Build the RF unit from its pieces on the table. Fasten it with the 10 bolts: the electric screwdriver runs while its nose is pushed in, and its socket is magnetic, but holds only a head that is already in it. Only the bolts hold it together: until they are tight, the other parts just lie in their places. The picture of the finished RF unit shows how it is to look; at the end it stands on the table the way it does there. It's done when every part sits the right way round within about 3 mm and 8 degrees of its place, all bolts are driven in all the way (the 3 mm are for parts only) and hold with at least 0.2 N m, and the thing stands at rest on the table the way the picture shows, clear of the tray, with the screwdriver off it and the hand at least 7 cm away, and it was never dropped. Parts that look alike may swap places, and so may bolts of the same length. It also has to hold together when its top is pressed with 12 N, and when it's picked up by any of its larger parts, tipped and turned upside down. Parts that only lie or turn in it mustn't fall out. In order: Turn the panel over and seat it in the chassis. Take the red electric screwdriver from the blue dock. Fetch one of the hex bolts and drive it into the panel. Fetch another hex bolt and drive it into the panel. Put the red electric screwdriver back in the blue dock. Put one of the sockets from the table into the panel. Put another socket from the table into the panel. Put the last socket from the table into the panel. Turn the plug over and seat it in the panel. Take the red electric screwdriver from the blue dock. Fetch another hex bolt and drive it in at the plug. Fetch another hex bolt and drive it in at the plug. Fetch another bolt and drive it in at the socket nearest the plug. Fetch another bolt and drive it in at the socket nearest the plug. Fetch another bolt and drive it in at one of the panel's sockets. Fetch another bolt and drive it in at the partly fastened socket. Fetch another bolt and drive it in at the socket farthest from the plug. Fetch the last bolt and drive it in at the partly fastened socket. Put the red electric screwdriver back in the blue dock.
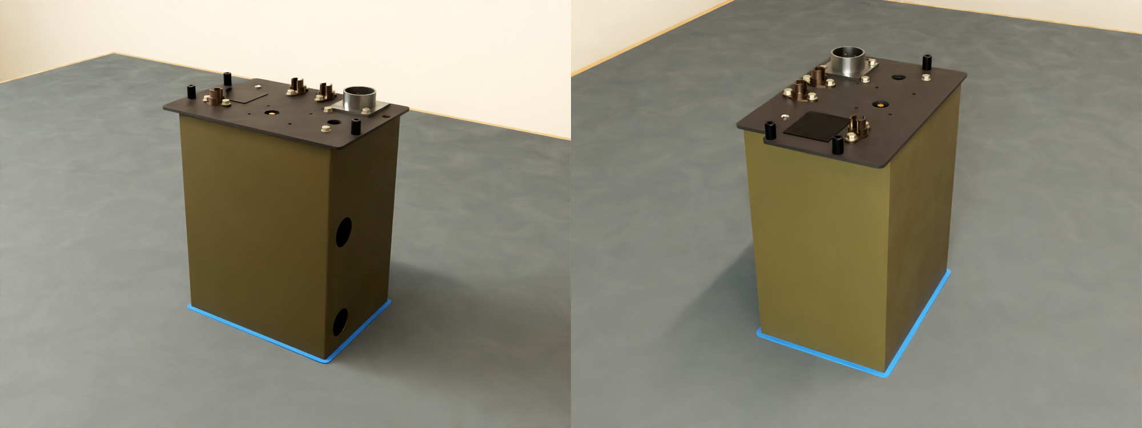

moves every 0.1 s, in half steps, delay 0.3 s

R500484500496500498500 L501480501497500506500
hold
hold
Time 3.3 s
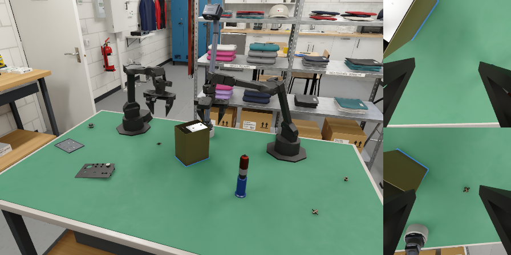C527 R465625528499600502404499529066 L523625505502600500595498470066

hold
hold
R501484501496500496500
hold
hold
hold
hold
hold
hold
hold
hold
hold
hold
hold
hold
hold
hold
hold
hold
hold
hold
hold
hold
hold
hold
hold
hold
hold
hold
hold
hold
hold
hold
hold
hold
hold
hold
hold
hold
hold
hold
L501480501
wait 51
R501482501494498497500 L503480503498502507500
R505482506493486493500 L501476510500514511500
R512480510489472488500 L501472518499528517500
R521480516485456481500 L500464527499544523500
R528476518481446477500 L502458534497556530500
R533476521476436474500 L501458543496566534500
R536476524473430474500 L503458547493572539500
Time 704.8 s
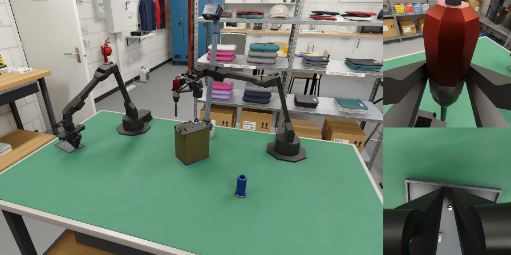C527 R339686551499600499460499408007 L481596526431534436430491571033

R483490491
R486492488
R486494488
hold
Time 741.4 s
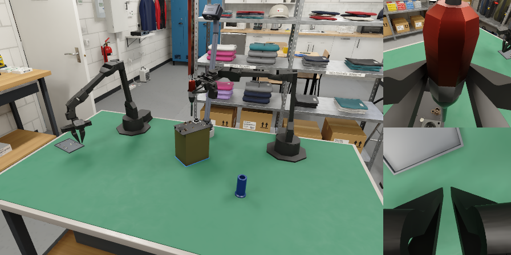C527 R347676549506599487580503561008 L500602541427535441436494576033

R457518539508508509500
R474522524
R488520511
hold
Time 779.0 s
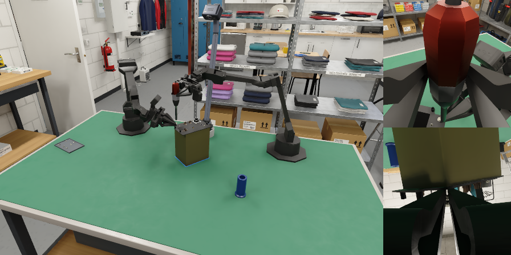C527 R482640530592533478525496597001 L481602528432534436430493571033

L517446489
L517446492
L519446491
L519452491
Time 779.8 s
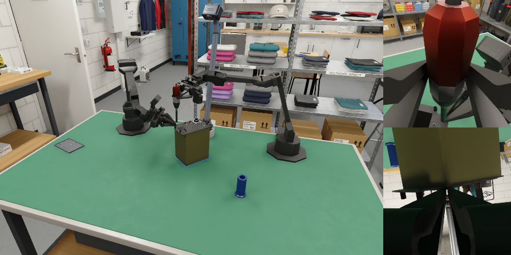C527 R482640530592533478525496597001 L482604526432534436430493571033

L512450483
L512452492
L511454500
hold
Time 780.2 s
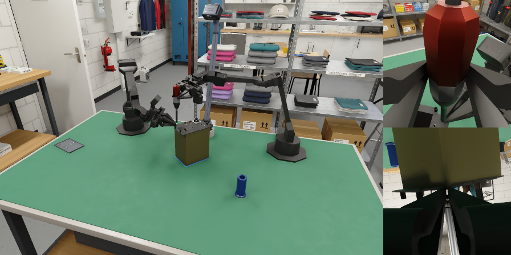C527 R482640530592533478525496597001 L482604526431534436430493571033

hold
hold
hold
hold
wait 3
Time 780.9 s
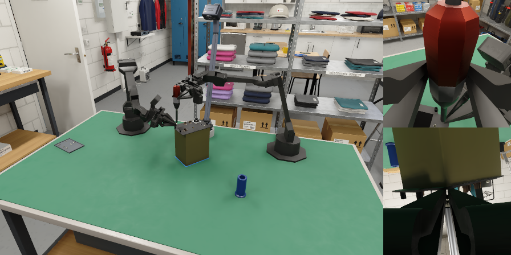C527 R482640530592533478525495597001 L482604526432533435430492571033

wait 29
L510460502
L511468503
L513478505
L513486502
L511494498
L511498498
L509502497
L509504497
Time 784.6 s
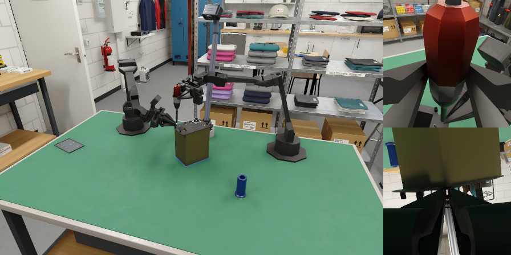C527 R482640530592533478525495597001 L482605526431532435430491570033

L506504497
L506506497
L504504499
hold
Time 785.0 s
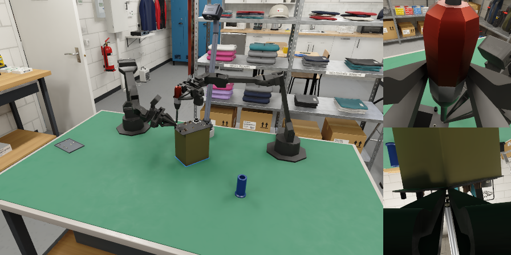C527 R482640530592533478525495597001 L483605526430530435430490571033

L500498497
L499484496
L497474497
L494466500
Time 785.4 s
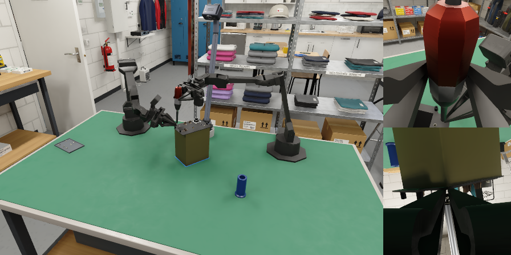C527 R482640530592533478525496597001 L483606526430530435430490571033

L493464507
R501484499497500497500 L504470499500500506500
hold
hold
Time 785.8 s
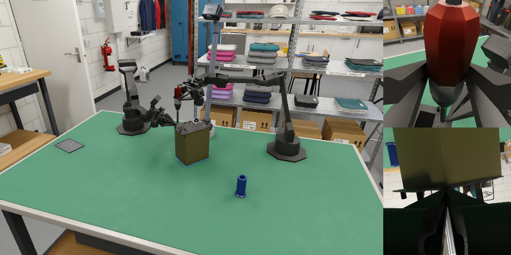C527 R482640530592533478525496597000 L483606525431531435430492571033

hold
hold
hold
hold
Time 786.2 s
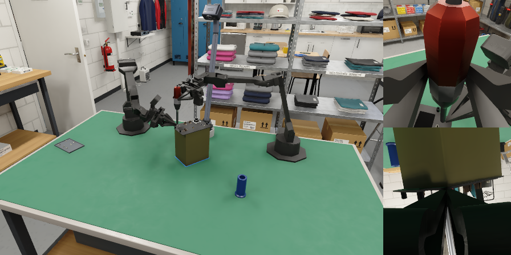C527 R482640530592533478525496597000 L483606525431532435429493571033

hold
hold
hold
hold
hold
hold
hold
hold
hold
hold
hold
hold
hold
R503484497
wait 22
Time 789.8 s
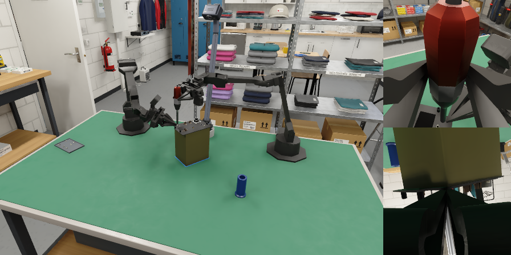C527 R482640530592533478525496597000 L483606525431532434429493571033

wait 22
R497470497494500497500 L506462497
R489446497492500494500 L503442494
R477430496490502493514 L502428490
R465426500490502493509 L500416489501500507500
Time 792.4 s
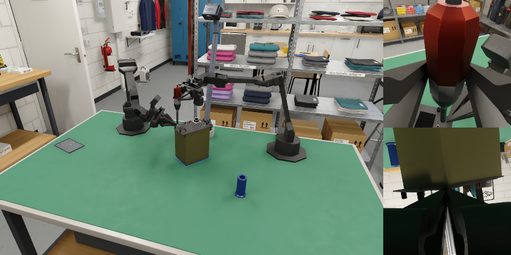C527 R482640530592533478525496597000 L483606525431532434429493571033

R457438504 L502422487
R459452506
R467462506
R479472506
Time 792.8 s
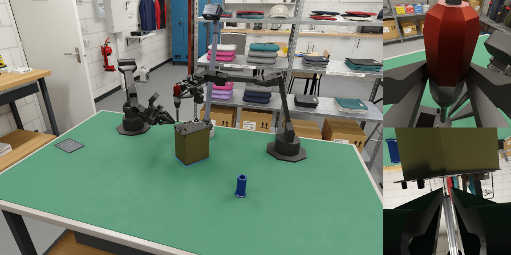C527 R480635530592531478525496597009 L483602525431533435430494571033

hold
hold
hold
hold
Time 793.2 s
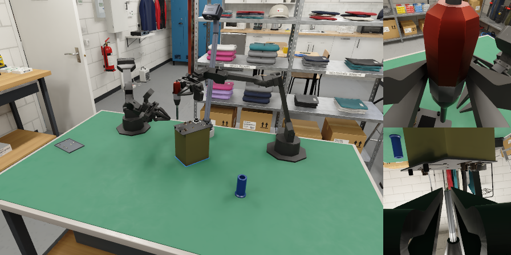C527 R474632531592531477525497597008 L482600525431534435430493571033

hold
hold
hold
hold
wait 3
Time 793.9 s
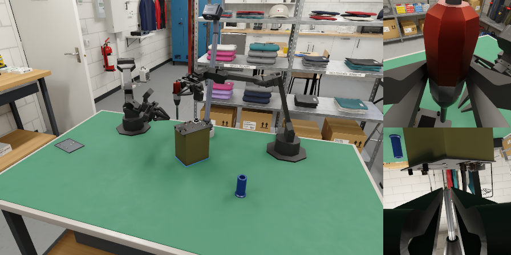C527 R474632531592531477525497597008 L482600525431534435430493571033

hold
hold
hold
hold
hold
L505458493
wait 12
L505458493
hold
hold
R493482498493500501500 L510452499500502511500
R478486491481494506500 L523440516502506514500
R457494486468488516500 L541426533508510517500
R430504480457482527500 L566414548515512522500
R407518480451478535500 L584408555520510525500
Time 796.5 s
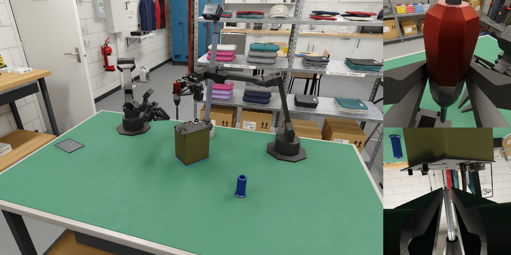C527 R474632531592531477525497597008 L482600525432534435430493571033

R390532482450474541500 L600420549520500522500
R380538486455472542500 L606440541514494515500
R374540488460472542500 L603460535500496506500
R373540492466474543500 L592472532487504501500
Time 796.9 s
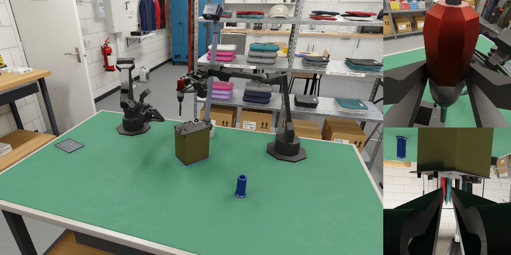C527 R465634530590538479515518597008 L488596530428535440433486573033

R370540495470476541500 L577480530479510501500
R370538498474476540500 L560482523480512502500
R370538498479478539500 L545482513484508504500
R368536499480478537506 L532482503490506507500
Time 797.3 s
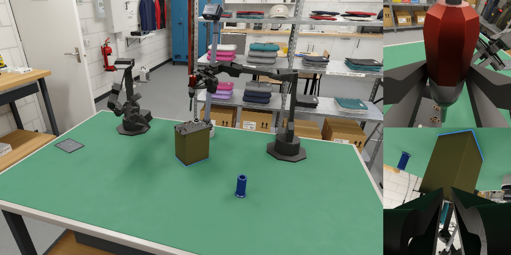C527 R446642529582554482493540591008 L502595536429537440432483571033

R368534502485480536500 L526482492494502508500
R365532505486480535500 L520482487495500510500
R365530508487482533500 L516480485498498510500
R365530508487482533500 L515476486
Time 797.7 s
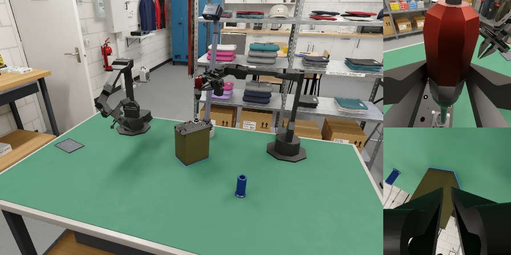C527 R426650530571569485473546584011 L508599540427534441435492575033

R365528511490482534500 L515470486
R364528512490482534500
R362526513492484532500
R362526513492484532500
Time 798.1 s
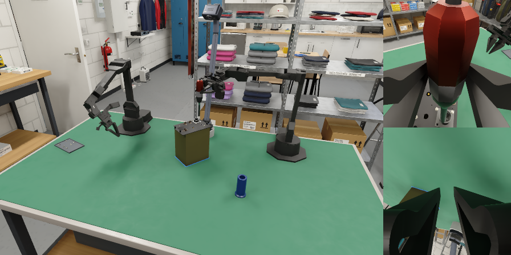C527 R406657532559580488455545577014 L509602539428534440434493575033

R361524515493484534500
R361524517493482534500
R361522520495482532500
R360520523495482532500
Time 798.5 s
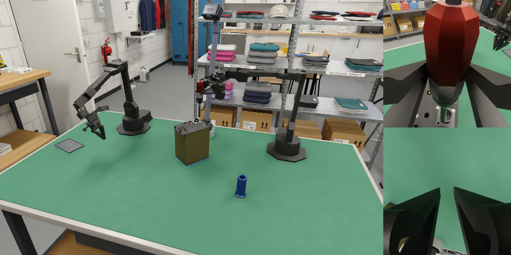C527 R386663535546588490441539571014 L510603539428534440434493575033

R362518525495482532500
R360516526495480532500
R362518527497480532500
R362516530497478532500
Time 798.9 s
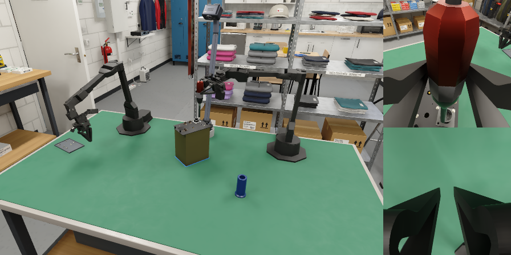C527 R365668539532595493428529563014 L510603539428534440434493575033

R364516530499478534500
R371512532499478531500
R380510532500480530500
R394508530500482527500
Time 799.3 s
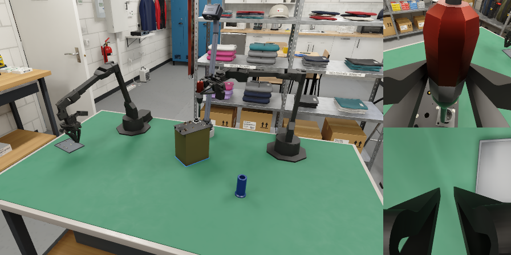C527 R345672544517598495417517554014 L510603539428534440434493575033

R408510528501486521500
R430514521499488517500
R456522514501492510500
R476524509
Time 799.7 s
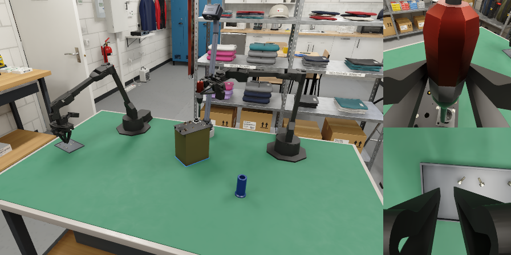C527 R327676549504600497410505543014 L510603539428534440434493575033

R489516502
hold
R496498501
hold
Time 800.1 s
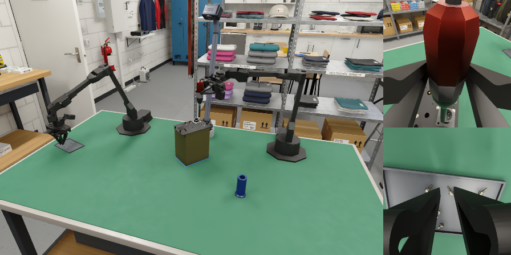C527 R320681553499600499408499539014 L510603539428534440434493575033

hold
hold
hold
hold
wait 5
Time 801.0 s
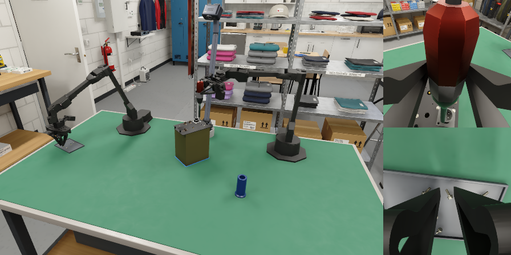C527 R320682553498600499408499539014 L510603539428534440434493575033

hold
hold
hold
hold
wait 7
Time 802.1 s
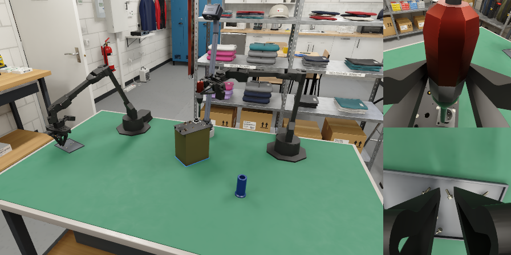C527 R320682553498600499408499539014 L510603539428534440434493575033

hold
L509460489
L512460486
L513464485
L513468482
L513470482
L513470482
L513470485
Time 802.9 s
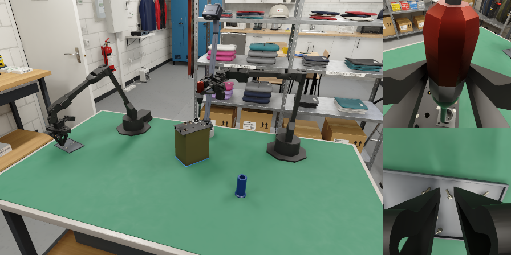C527 R320683553498600499408499539014 L510603538428534440434493575033

L513468491
L513468493
L512468492
L512468492
